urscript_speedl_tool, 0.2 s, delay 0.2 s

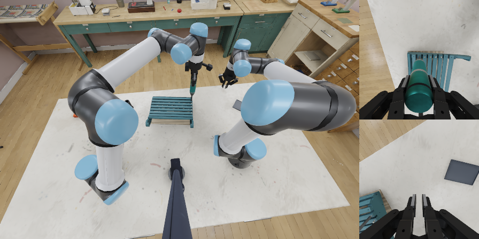R 322 647 652, 0 100 1, 93 1 -36, 12. L 83 552 593, 0 100 0, -3 0 -100, 39. Camera 847, 0 87 50, 100 0 0

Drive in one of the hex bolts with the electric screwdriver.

speedl(in_tool([0.000, 0.000, 0.000, 0.00, 0.00, 0.00]), a=5) # right
rq_move(218) # right
speedl(in_tool([0.000, 0.000, 0.006, 0.00, 0.00, 0.00]), a=5) # left
rq_move(169) # left
